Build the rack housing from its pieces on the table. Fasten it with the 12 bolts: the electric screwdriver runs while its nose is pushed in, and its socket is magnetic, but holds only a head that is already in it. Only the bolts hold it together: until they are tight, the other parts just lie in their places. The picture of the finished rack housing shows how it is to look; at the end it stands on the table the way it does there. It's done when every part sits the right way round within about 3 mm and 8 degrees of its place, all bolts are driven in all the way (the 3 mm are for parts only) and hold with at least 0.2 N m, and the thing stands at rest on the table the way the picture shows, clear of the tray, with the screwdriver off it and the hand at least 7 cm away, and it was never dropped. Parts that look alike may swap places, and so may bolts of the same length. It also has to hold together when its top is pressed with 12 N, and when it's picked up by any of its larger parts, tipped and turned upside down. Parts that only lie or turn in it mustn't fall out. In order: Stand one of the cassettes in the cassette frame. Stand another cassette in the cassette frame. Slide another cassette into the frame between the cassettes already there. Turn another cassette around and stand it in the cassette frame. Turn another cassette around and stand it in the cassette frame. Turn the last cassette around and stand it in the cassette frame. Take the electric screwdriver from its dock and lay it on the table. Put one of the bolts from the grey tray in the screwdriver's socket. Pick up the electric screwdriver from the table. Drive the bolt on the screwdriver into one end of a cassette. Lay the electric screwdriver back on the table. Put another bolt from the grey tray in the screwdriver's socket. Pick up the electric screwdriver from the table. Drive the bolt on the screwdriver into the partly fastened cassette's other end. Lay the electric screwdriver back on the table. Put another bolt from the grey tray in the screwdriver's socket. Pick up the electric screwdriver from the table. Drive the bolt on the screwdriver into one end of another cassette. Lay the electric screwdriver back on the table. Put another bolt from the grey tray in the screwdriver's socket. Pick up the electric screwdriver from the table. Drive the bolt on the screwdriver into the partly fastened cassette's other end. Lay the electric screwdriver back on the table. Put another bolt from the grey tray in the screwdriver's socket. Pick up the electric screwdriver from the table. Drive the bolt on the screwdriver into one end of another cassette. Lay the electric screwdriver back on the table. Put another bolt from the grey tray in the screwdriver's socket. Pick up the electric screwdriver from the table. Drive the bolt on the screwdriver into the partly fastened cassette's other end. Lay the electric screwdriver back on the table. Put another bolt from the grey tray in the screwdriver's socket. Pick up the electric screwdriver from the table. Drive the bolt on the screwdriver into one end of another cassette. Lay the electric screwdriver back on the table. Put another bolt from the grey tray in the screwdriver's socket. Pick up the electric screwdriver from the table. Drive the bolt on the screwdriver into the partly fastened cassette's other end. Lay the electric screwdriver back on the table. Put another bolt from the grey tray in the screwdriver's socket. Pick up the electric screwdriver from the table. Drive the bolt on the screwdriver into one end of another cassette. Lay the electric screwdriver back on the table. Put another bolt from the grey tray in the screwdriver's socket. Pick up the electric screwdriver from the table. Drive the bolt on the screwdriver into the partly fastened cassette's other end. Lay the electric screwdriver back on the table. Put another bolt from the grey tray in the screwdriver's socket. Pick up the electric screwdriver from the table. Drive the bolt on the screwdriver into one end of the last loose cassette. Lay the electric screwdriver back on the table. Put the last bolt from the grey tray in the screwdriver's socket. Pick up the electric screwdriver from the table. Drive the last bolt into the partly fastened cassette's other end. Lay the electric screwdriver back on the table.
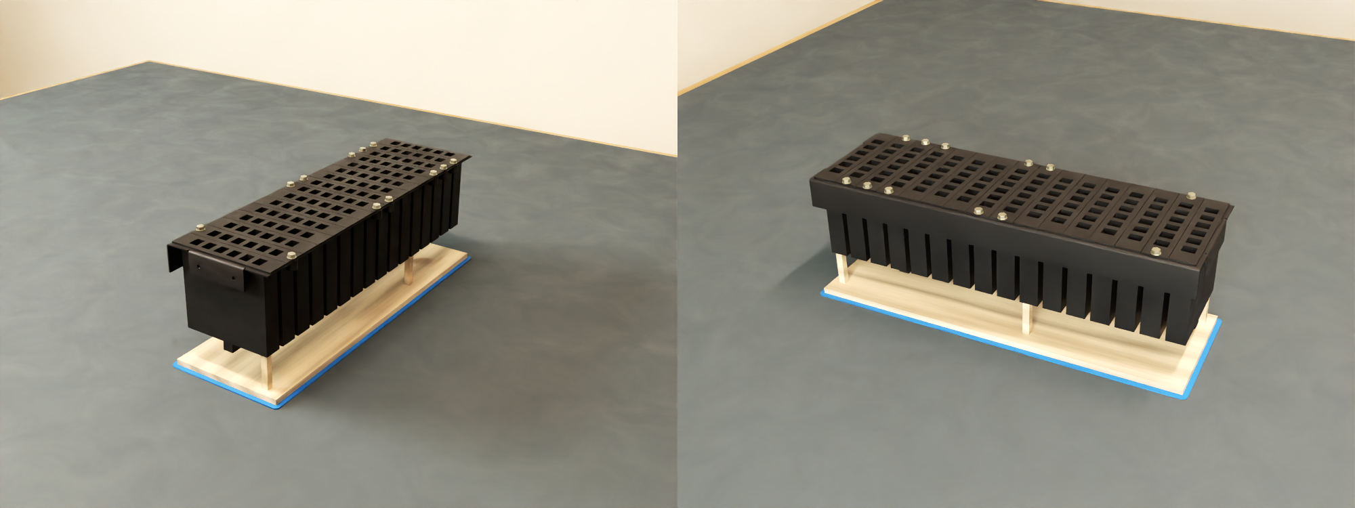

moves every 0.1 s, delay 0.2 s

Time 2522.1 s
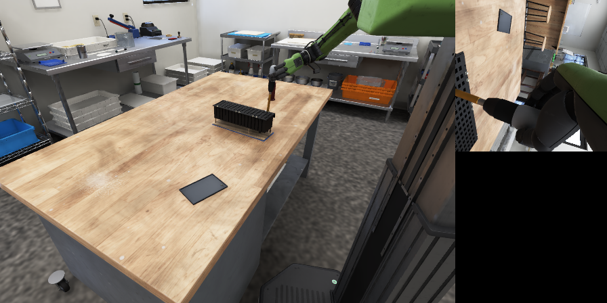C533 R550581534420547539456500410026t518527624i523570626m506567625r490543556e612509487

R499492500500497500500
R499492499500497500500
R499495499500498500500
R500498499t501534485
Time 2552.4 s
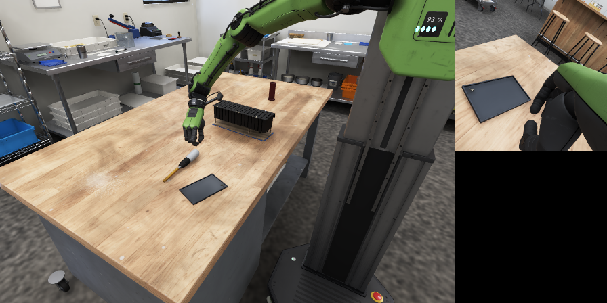C533 R473624459507599486470488405004t517533606i518561608m506543574r490540566e517525473

B438500501
B443500500
B450500500
B458500500
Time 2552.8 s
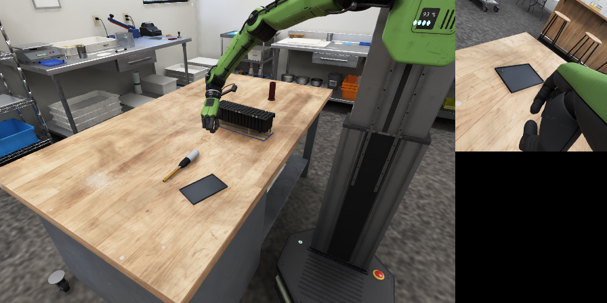C533 R487623483507599486470488405004t517533606i518561608m506543574r490540566e531525497

B468500501
B478500500
R499500498 B489500500
R499500497 B497500504
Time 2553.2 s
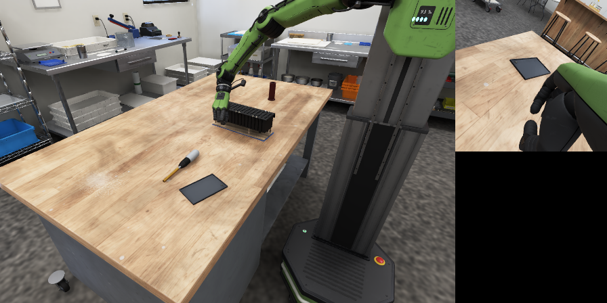C533 R497623500506599485470488405004t517533606i518561608m506543574r490540566e541525513

R497499492500499500500 B501500514
R495498483500497500500 B501500529
R494497475500496500500 B500500543
R494497471501495500500 B500500555
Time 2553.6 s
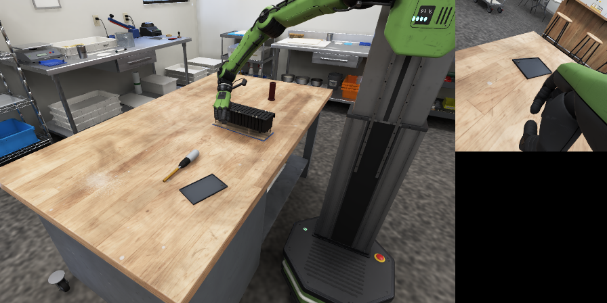C533 R497623499507599485472488405004t517533606i518561608m506543574r490540566e540525514

R496497471501495501500 B500500564
R498497475500495501500 B500500570
R500497481 B500500573
R501498487500498500500 B500500574
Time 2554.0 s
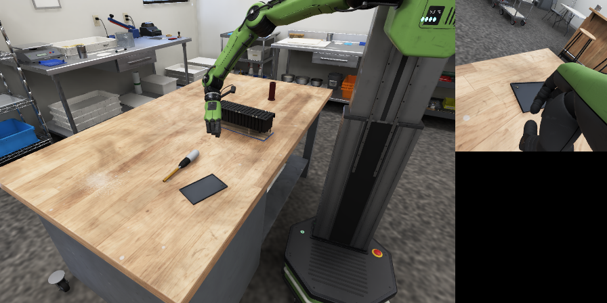C533 R489622465509599488494488401004t517533606i518561608m506543574r490540566e527522495

R501499494 B500500572
R500500500 B500500566
R498501507500501500500 B500500558
R496502514500502500500 B500500547
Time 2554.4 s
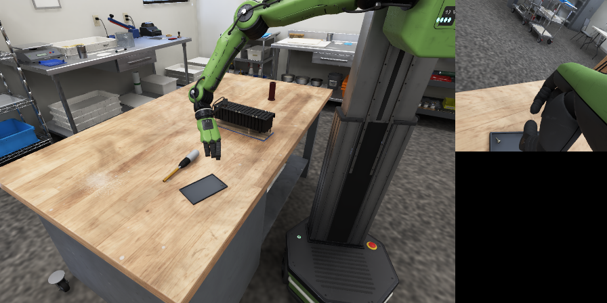C533 R490621426511599491520488403004t517533606i518561608m506543574r490540566e517520468

R495502520500503499500 B500500535
R493503525500505499500 B500500521
R492503529500505499500
R492503529500505499500
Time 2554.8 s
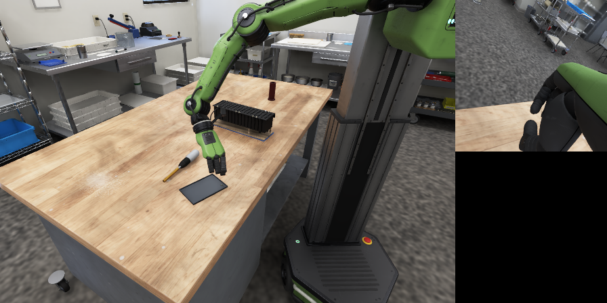C533 R493622410513599492531489406004t517533606i518561608m506543574r490540566e517522452

R493502523500504500500
R496501513500503500500
R499500506
hold
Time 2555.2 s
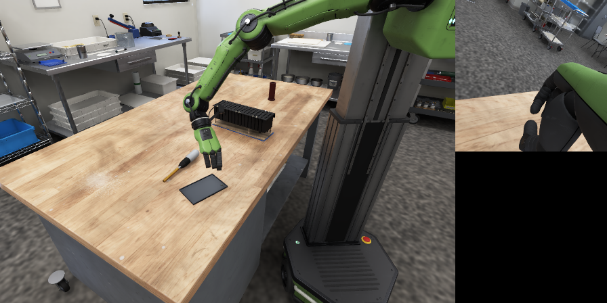C533 R490623419514599491526488404004t517533606i518561608m506543574r490540566e519525455

hold
hold
hold
hold
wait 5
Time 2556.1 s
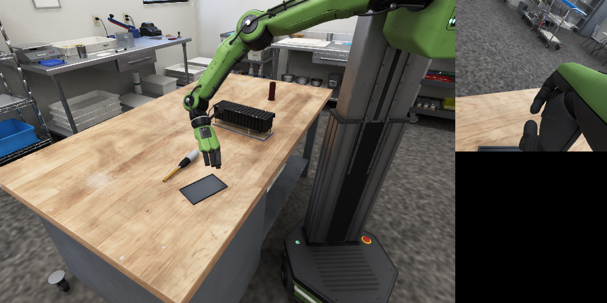C533 R490623421514599491524488404004t517533606i518561608m506543574r490540566e520526456

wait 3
R500501500
R500505500
R501513500e500514500
R500521500e500522500
R499526500e500527500
R499528500e499529499
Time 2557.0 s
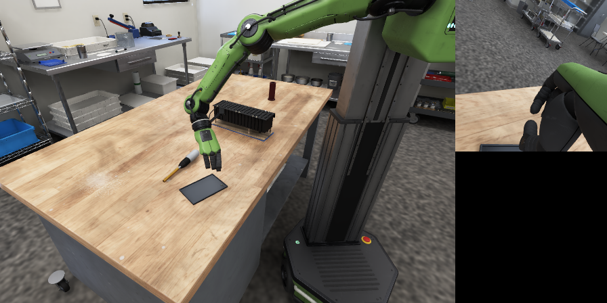C533 R490627421514599491524488404004t517533606i518561608m506543574r490540566e520528456

R500526500e499528499
R500521500e498523498
R499513500e498516498
hold
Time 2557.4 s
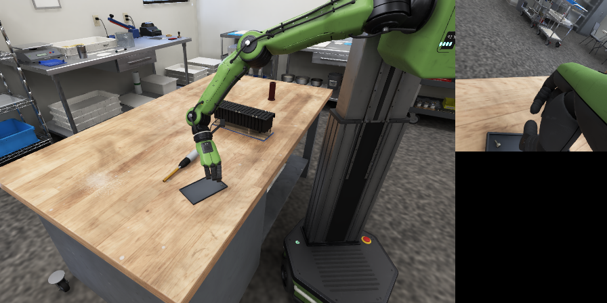C533 R490639421513599491524488404004t517533606i518561608m506543574r490540566e520539456

R500500500
hold
hold
hold
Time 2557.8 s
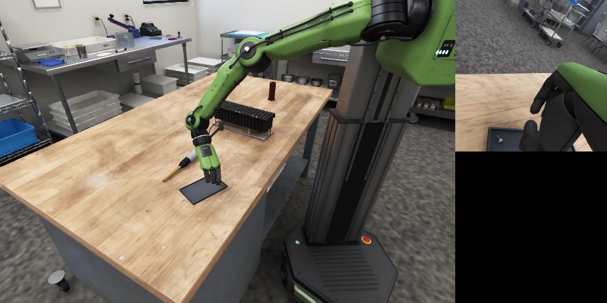C533 R489641421514599491524488404004t517533606i518561608m506543574r490540566e520543456

hold
R500501503500501500500
R499503508500502500500
R498504510499502501500
R498504509499502501500
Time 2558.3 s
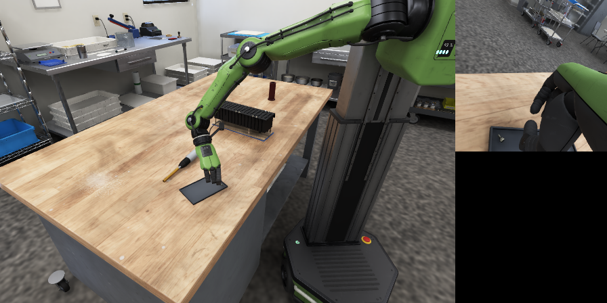C533 R489641422514599491523488403004t517533606i518561608m506543574r490540566e520543456

R499503506
hold
hold
hold
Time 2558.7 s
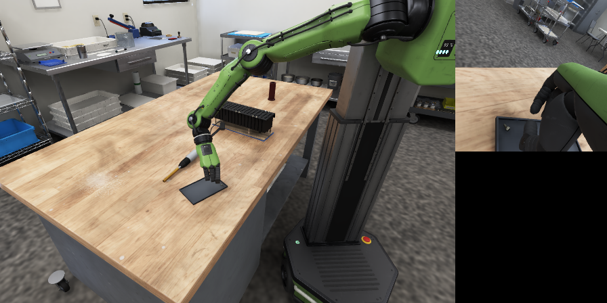C533 R489642425512599490521488403004t517533606i518561608m506543574r490540566e521545458

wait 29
Rt500493500i499507499
Rt499486501i498515499
R503501499500498500500t498482506i497522508
R509502496498494501500t497486508i498516508
R513502492497491503500t498490506i499509506
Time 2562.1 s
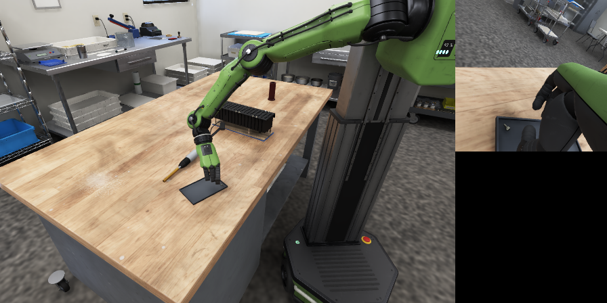C533 R489643425512599490521488403019t517523607i517571608m506543574r490540566e521545458

R515503491496490503500t499495503
R516503491496489503500t500496502
R516503493495489503500
R514503494496492503500
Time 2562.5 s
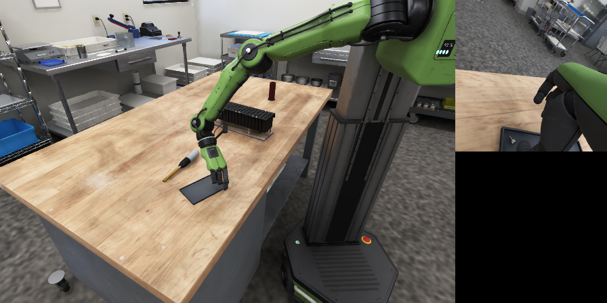C533 R494644422510599487534484407038t514510614i515584616m506543574r490540566e521544458

R509505495497499502500
R505507496499503501500
R502505498500503500500
R499503500500502500500
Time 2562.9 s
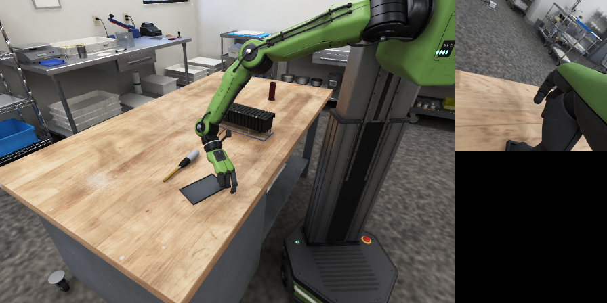C533 R499646419507598482542481411040t515509616i515584616m506543574r490540566e522545459

R497501500500502500500
R497501500
R497500500500501500500
R496500501500502499500
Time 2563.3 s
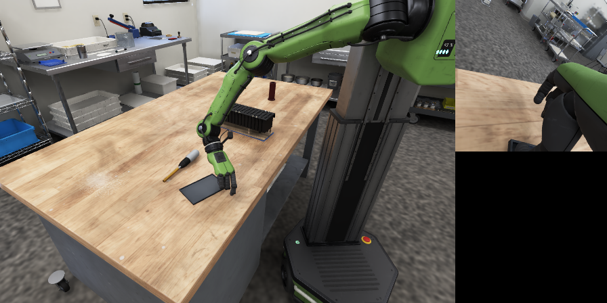C533 R498647419506598482539481410040t515509616i515584616m506543574r490540566e523546460

R494500502500503499500
R493500502500503500500
R493500501500503500500
R493500501500503500500
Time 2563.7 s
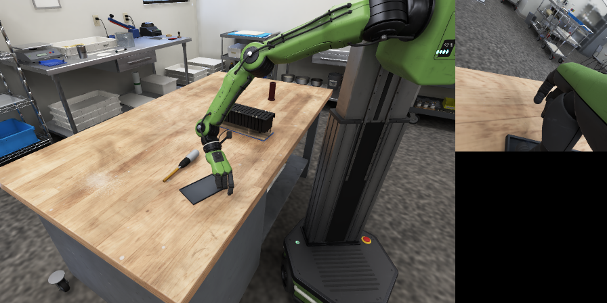C533 R496647419506598482535481408040t515509616i515584616m506543574r490540566e523547459

R494500501500503500500
R496501502
R497501501500502500500
R499500500
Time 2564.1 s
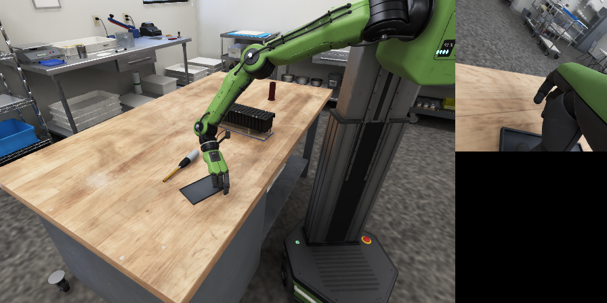C533 R494647420505598482531481407040t515509616i515584616m506543574r490540566e523548459

R501498500500498500500
R502497500500497500500t501506493i501493492
R501496501500497500500t502513491i502488492
R499496502i502489493
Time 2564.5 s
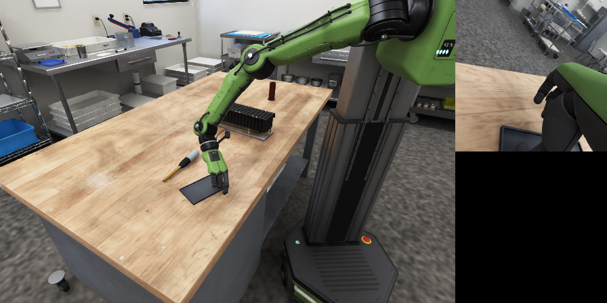C533 R493647420505598482532481407040t515509615i515584616m506543574r490540566e523549459

R496498503501500499500t501509496i501491498
R493499505502503499500t501510499i501488500
R490498507503505499500i501490500
R489497508503506500500i501495500
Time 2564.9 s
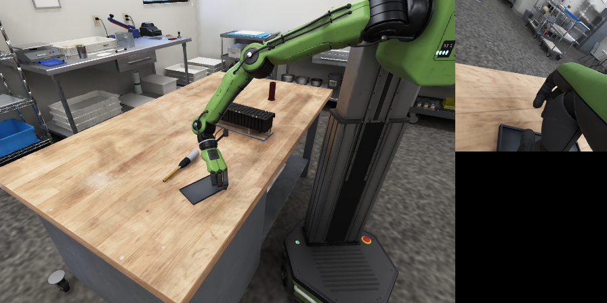C533 R492646421506598483533482407019t517523606i517570608m506543574r490540566e523548458

R489498509503507500500t500505500i500497500
R490499509503507499500t499496499i500497499m500500499r500500499
R491499509503505499500t500499498i501494497m500500497r500500497
R492499508503504500500t501501498i501494497m500500497
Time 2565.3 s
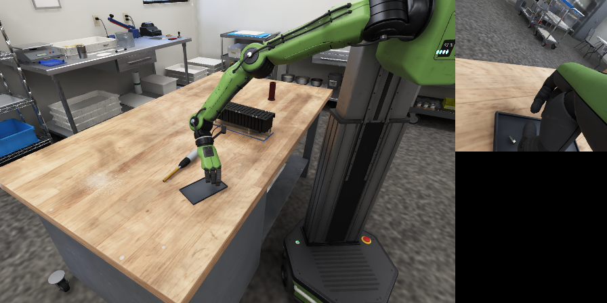C533 R488645425506599487524486404006t517531607i518562608m506543574r490540566e523548458

R494499506502503500500t501503499m500500497r500500497
R497499503501502500500t500503500i500498500m500500497r500500497
R499500501t500502500m500500497
Rt500502501i499505502m500500502r500500504
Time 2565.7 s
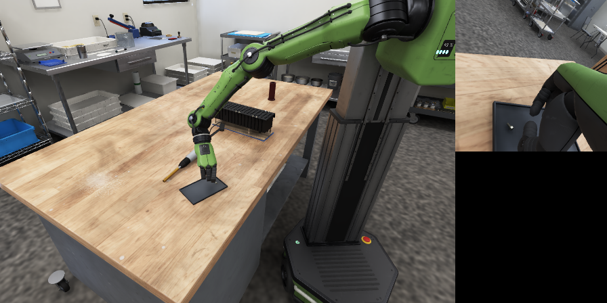C533 R485644428506599490518489402003t518531605i519556605m506543570r490540563e523548458

Rm500501504
Rt500500501
Ri500502501m500500502
Rm500500502
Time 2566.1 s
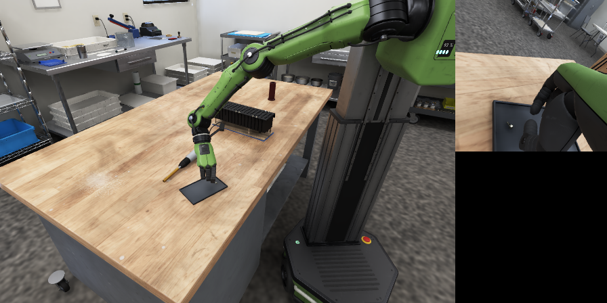C533 R484644428506599490517489402003t518534606i518560607m507544572r490540566e523548458

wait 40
R500498501500499500500
R500491502500495499500
R500484503499491499500
R500484502499490499500
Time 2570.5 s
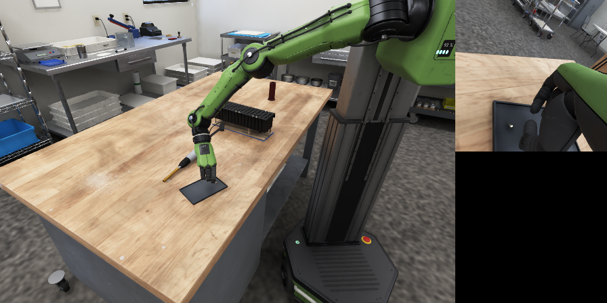C533 R484644428506599490518489402004t518533606i518561608m507544574r490540566e523548458

R500489501500493500500
hold
hold
hold
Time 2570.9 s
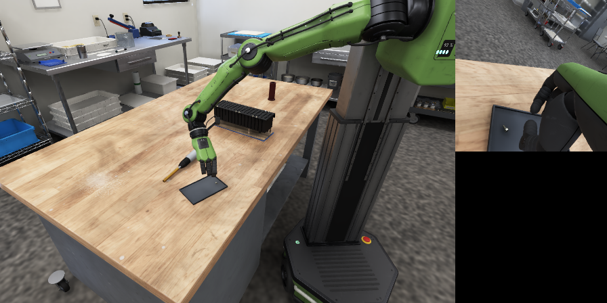C533 R484638429508599490530488405004t518533606i518561608m507544574r490540566e520544457

hold
R501499500
R501502500
R500508500500500500500e500509500
R500514500e500516500
R499516500e499518499
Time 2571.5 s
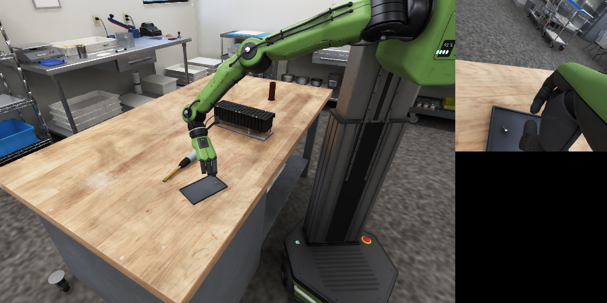C533 R485638429508599490530488405004t518533606i518561608m507544574r490540566e520544457

R499511500
hold
hold
hold
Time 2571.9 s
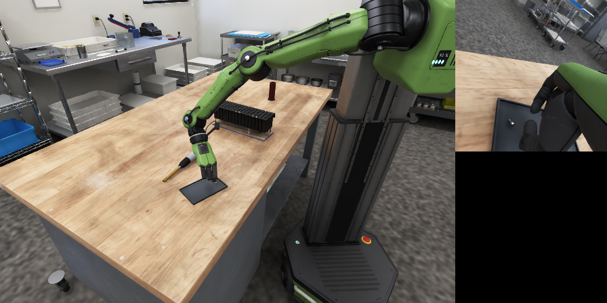C533 R484644429508599490530488405004t518533606i518561608m507544574r490540566e520550457

hold
hold
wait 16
R502501500500499500500
R504503501500498501500
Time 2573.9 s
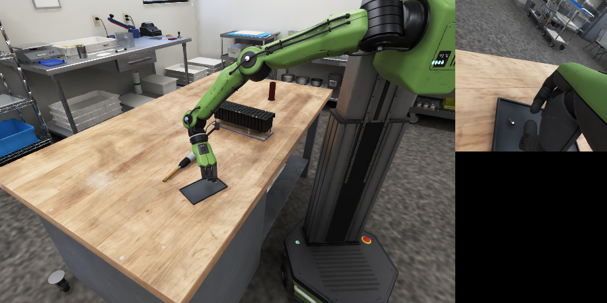C533 R484644429508599490530488405004t518533606i518561608m507544574r490540566e520550457

R506505502500497502500
R507507503499496503500
R508509502
R507510501500500502500
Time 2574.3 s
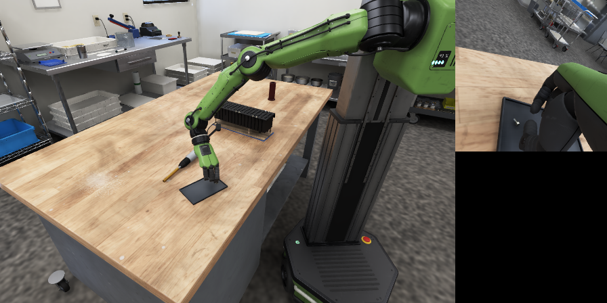C533 R486646430506599490534489406004t518533606i518561608m507544574r490540566e521550458

R505509501500503501500
R502509501500505500500
R501507500500505500500
R500505500500504500500
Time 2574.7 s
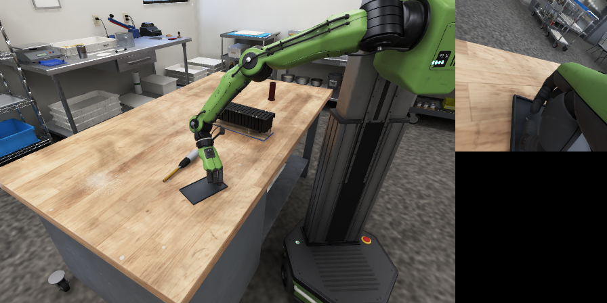C533 R489650430504599490532489406004t518533606i518561608m507544574r490540566e522551460

R500504500
R500502500500501500500
hold
Rt500499502
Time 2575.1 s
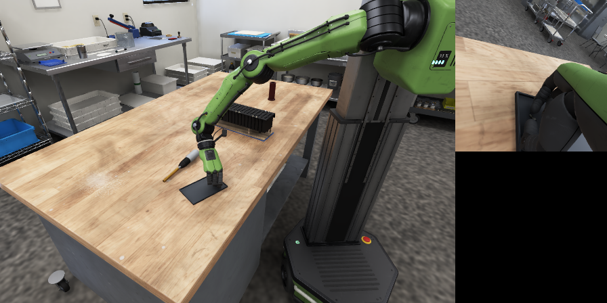C533 R489652431503599490528489405003t517534605i518561608m507544574r490540566e523553460

hold
Rt500503502i500495500
hold
Rt500503501i500495500
Ri501495500
Ri501495500
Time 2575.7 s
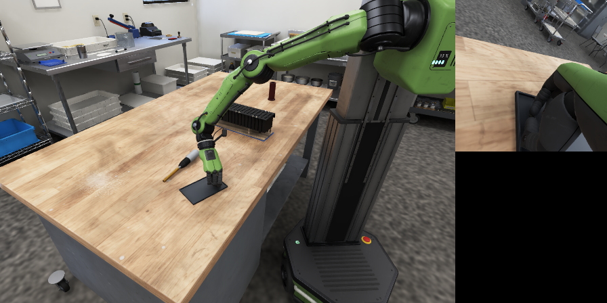C533 R488652431503599490527489404000t518537606i518557608m507544574r490540566e523553460

Rt500497500i500499499
Rt500500499i500498498m500500498r500500498
Rt500501499m500500497r500500497
Rt500502500i500497499m500500497
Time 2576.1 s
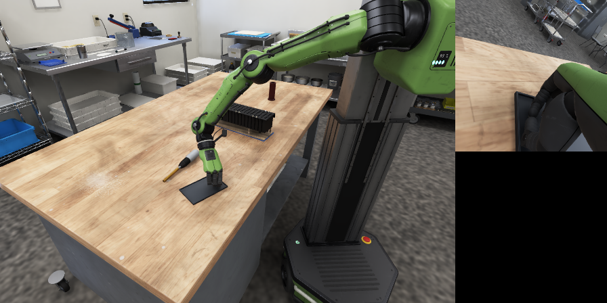C533 R488652430503599490528489404000t518537605i519554607m507544574r490540566e523553460

Rm500500497r500500497
Rt500502500i500498500m500500497r500500497
Rm500500497
Ri501498499m500500497r500501497
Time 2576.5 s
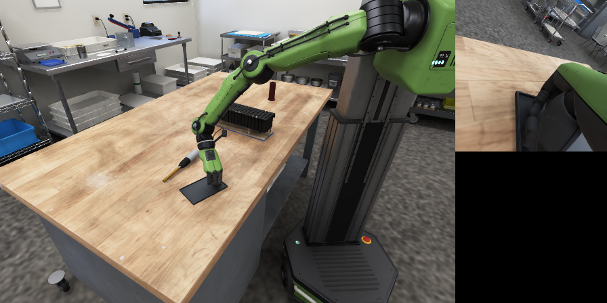C533 R488652431503599490528489404000t517538605i519552607m507544570r490541562e523553460

Rt501503500m500500497
Rm500500497r500501498
Ri500497499r500501498
hold
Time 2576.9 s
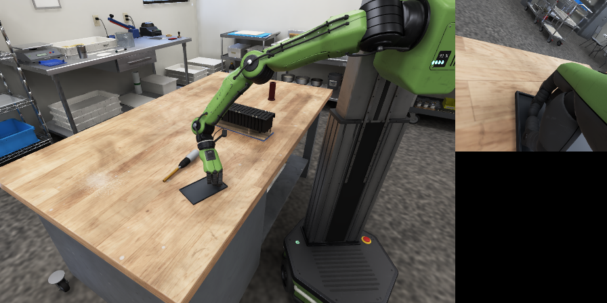C533 R488652431503599489528489404000t517539605i520552607m507544566r490541559e523553460

hold
R501500500
R500498500500498500500
R500495500500496500500
